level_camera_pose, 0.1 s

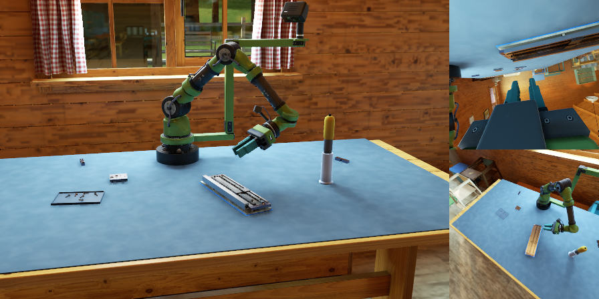R 48 459 1574, -81 46 -37, 41 0 -91, 22. Camera 570, 0 28 96, 100 0 0
R512615644419546463541500409022

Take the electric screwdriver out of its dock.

R518610643425559469538499407055
